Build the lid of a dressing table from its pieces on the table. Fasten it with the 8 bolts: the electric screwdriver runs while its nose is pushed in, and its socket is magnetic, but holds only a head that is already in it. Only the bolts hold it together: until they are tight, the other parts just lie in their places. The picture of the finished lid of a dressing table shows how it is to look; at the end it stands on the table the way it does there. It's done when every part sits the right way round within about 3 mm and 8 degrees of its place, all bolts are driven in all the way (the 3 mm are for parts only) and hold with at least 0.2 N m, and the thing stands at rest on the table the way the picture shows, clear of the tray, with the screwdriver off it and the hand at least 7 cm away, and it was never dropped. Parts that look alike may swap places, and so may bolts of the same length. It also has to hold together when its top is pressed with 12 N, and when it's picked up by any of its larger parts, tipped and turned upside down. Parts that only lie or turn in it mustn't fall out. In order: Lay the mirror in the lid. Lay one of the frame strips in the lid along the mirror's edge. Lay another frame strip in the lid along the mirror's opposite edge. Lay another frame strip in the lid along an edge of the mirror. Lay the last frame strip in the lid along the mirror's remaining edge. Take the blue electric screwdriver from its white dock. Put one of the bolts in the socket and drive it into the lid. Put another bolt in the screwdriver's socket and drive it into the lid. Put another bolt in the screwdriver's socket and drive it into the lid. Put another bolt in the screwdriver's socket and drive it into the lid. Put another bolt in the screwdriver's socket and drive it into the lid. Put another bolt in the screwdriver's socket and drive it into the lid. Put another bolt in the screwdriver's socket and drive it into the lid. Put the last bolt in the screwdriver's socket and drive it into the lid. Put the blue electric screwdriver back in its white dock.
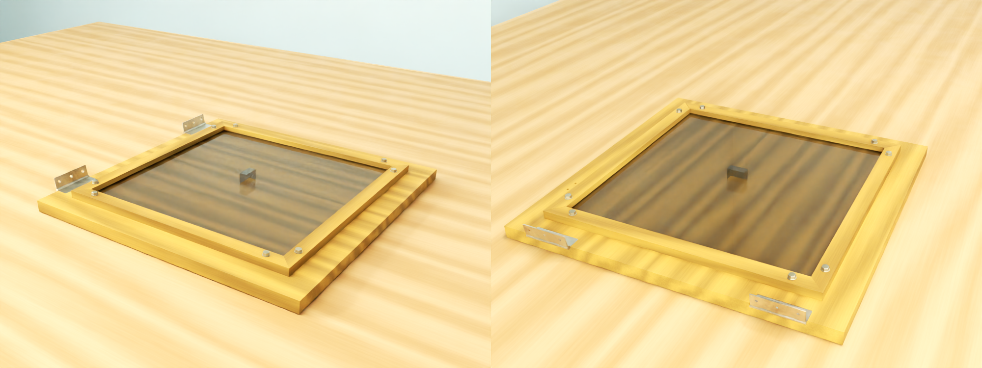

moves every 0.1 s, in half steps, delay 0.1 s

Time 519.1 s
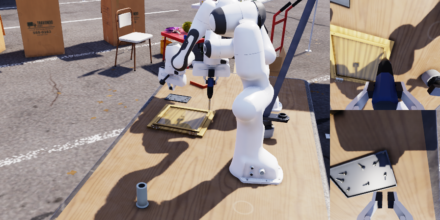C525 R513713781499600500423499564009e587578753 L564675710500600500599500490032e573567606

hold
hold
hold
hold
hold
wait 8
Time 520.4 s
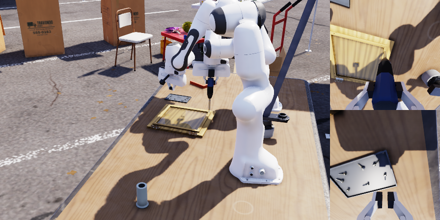C525 R513713781499600500423499564009e587578753 L564675710500600500599500490032e573567606

hold
hold
hold
hold
hold
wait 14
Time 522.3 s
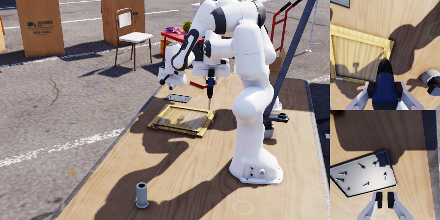C525 R513713781499600500423499564009e587578753 L564675710500600500599500490032e573567606

hold
hold
hold
hold
hold
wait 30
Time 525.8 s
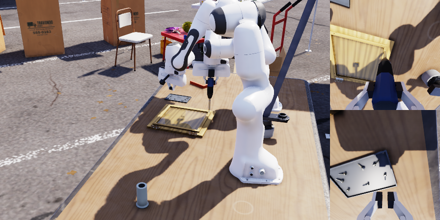C525 R513713781499600500423499564009e587578753 L564675710500600500599500490032e573567606

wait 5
R500502500
R501514502
R501526502500498500500 L500500500
R503532501502496499500 L501502502
R500530500 L501504502
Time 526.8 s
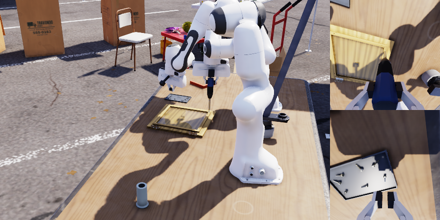C525 R513716781499600500422499563009e585581753 L564675710500600500599500490032e573567606

R500526500500498500500 L500502500
R501520502 L501502497
R500512500 L502504499
R499510498 L500504500
R497508499
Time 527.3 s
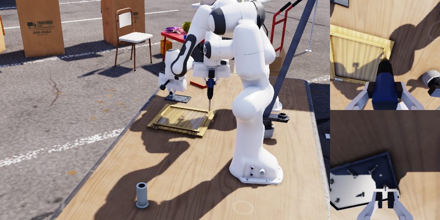C525 R513722781499600500421499562009e582584754 L565677710500600500599500490032e572567607

R500506500
R501504502
R503504501
R502506499
R500504500
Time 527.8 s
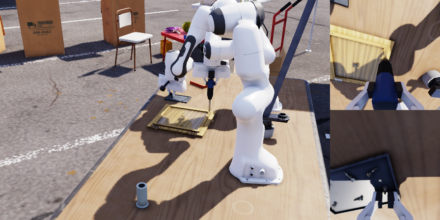C525 R513723781499600500421499562009e581585754 L565677710500600500599500490032e572567607

hold
hold
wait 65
R499500498
L500504500
R499500498 L498508501
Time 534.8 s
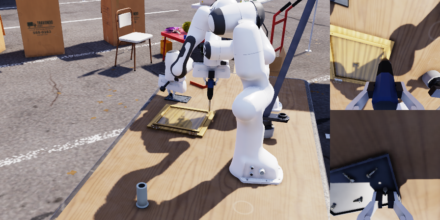C525 R513723781499600500421499562009e581585754 L565677710500600500599500490032e572567607

L500512500
R497500499500500500491 L500510500
L500512500
R500500500 L500512500
L502510499
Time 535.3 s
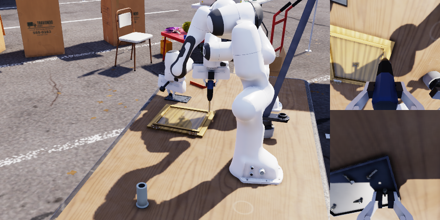C525 R512723781499600500421499562002e580585754 L564679710501600500599499490032e570568608

hold
L501510497
hold
hold
hold
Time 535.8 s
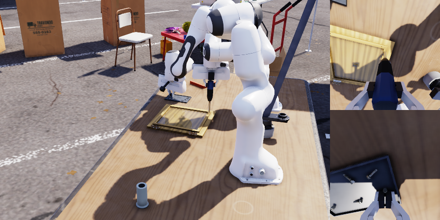C525 R513723781499600500421499562002e581585754 L564679710500600500599500490032e570568608

L500510500
hold
L502510499
hold
hold
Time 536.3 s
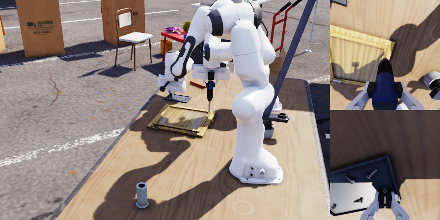C525 R513723781499600500421499562002e581585754 L564680710500600500599500490032e570568608

L502510499
hold
hold
L501510497
hold
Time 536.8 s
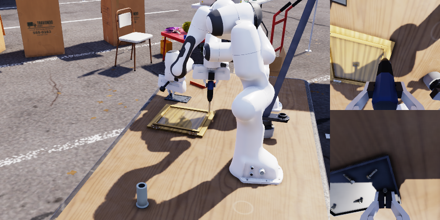C525 R513723781499600500421499562002e581585754 L565680710500600500599500490032e570568608

hold
L502510499
L501510497
hold
L499512498
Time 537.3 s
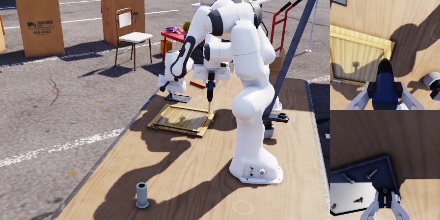C525 R513723781499600500421499562002e581585754 L565680710500600500599500490032e570568608

hold
hold
hold
hold
hold
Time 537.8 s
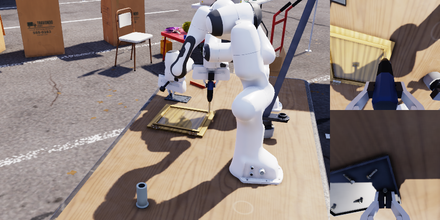C525 R513723781499600500421499562002e581585754 L564680710500600500599500490032e570568608

hold
hold
hold
hold
L500510500
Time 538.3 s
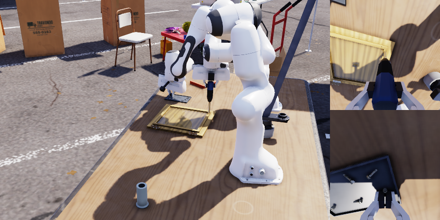C525 R513723781499600500421499562002e581585754 L564680710500600500599500490032e570568608

hold
L499510498
L499510498
hold
hold
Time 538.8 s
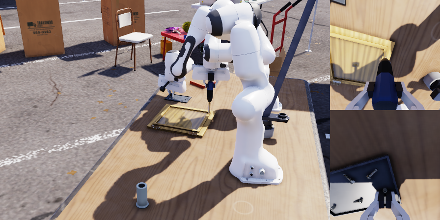C525 R513723781499600500421499562002e581585754 L564681710500600500599500490032e570569609

hold
hold
hold
hold
hold
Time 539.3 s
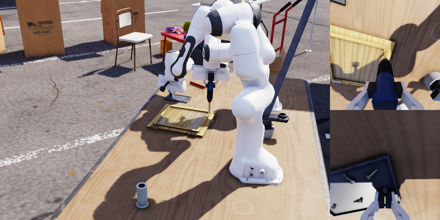C525 R513723781499600500421499562002e581585754 L564681710501600500600499491033e570569609

hold
hold
hold
hold
hold
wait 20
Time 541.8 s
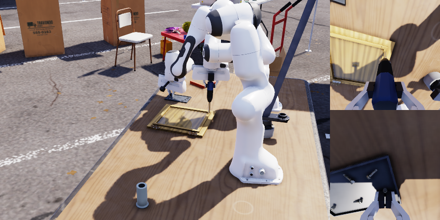C525 R513723781499600500421499562002e581585754 L564681710500600500599500490033e570569609

hold
hold
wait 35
R500496500 L500506500
R502488499 L500496500
R500474496498498501500 L499480498
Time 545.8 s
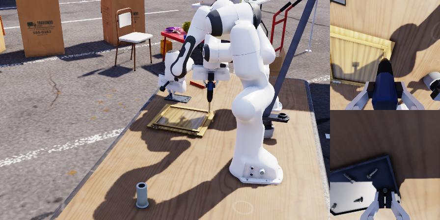C525 R513722781499600500421499562002e581584754 L564680710500600500599500490033e570568608

R500458489493496503500 L497460497
R500448476484494509500 L485440500
R503450457470488517500 L462430503
R505454437458482523500 L438430503
R506452423447478528500 L424430500
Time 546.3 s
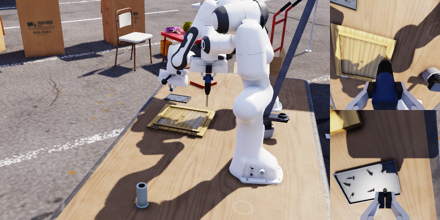C525 R513711772489598481416501554002e591576760 L557666710500600501599500489033e575565603

R504446413441478530500 L418430496
R504442409437476530500 L416432497500498500500
R502438410434476529500 L418434501
R500438410432476525500 L420436502
R500438410431476521500e498506520 L421438499
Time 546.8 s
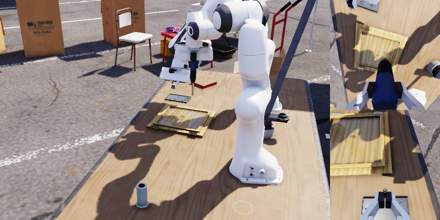C525 R515696749476569431406502534002e600571766 L536649710500600501599500490033e574564600

R504438413432474519500 L418438496
R506442419434476518500 L420440497
R507450425439480516500 L431448502
R508462429450482511500 L448462512
R504480433468488507500 L472478530
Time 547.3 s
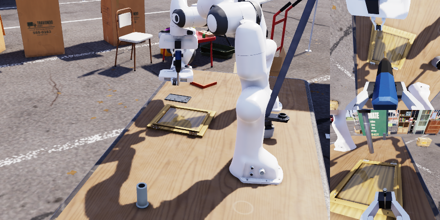C525 R516683728486522403401500514002e595576772 L518635710500600501600500490033e567567602

R498496440482494504500 L485492541
R499504452 L497502538
R499504472 L501504528
R499502487 L504502514
R499502494 L502500506
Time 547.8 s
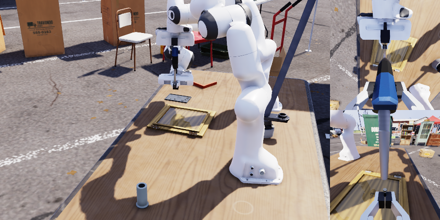C525 R516683718489514402401500511002e592579772 L516635718500600500600500490033e561571607

hold
hold
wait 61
L500500500
L500508500
L498514501
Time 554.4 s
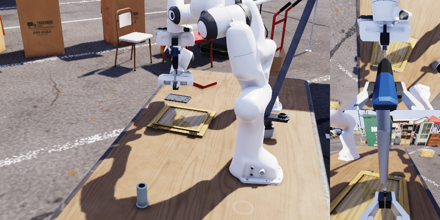C525 R516683718489514402401500511002e592579772 L516636718500600501600500490033e561571607

L498516501
L498510501
R501498502 L501506502
L501504502
L500506500
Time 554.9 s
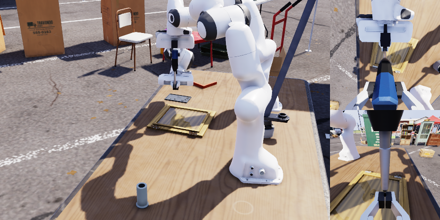C525 R516683718489514402401500511002e592578772 L516639718500600501600500490033e560571607

L499506498
L499506498
L500506500
L500506500
hold
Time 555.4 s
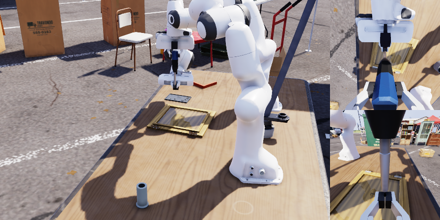C525 R516683718489514402401500511002e592579772 L516640718500600501600500490033e560571607

hold
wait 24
L500510500
L503516501
L503516501
hold
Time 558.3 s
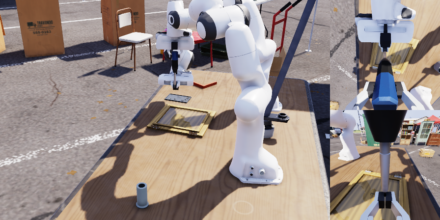C525 R516683718489514402401500511001e592579772 L516641718500600501600500490032e560571607

L499504498
L499498498
L501498497
hold
hold
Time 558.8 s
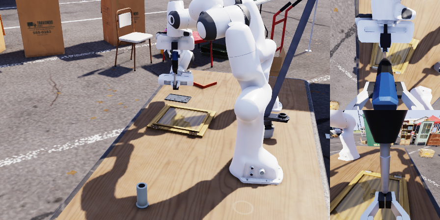C525 R516683718489514402401500511002e592578772 L516641718500600501600500490033e560571607

hold
L500502500
hold
hold
hold
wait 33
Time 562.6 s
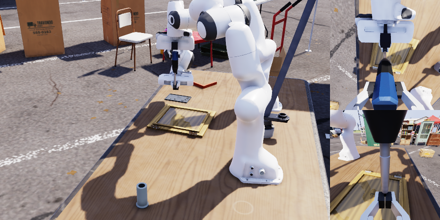C525 R516683718489514402401500511002e592579772 L516641718500600501600500490033e560571607

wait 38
R500500500500500500514
R500500500500500500511
hold
hold
hold
hold
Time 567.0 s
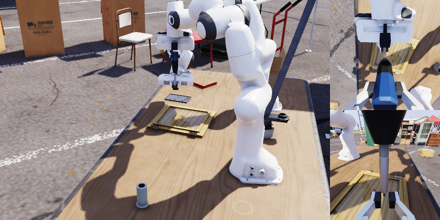C525 R516683718489514402401500511013e592579772 L516641718500600501600500490033e560571607

R499498503
R501496513
R502496530503498501497
R506500550511494504500
R510506563523488508500
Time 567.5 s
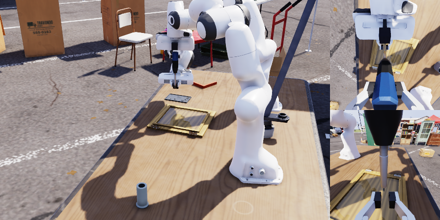C525 R517683724490517402400498510011e593578773 L516641718500600501600500490033e560571607

R513514571541480513500
R518522571554472518500
R520530572562468521500
R522530576566466521500 L500498500
R518526577568466521500
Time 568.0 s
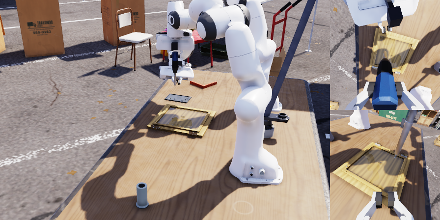C525 R521688743506559419403484482010e600572767 L516641718500600501600500490033e560572607

R515522579569466523500
R515526581567466523500
R518528582567466523500
R519526579566464521500
R516522572562460523500
